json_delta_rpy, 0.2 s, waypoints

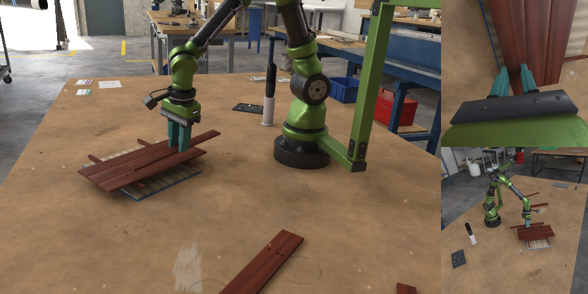R 370 29 83, 6 -10 -99, 60 -79 12, 28. Camera 472 911 459, -22 -89 -40, -97 23 2

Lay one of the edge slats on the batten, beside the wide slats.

{"arm": {"position": {"x": 23.7, "y": 39.7, "z": -8.0}, "rotation": {"roll": -0.5, "pitch": -1.0, "yaw": -2.0}, "grip": 0.20}}
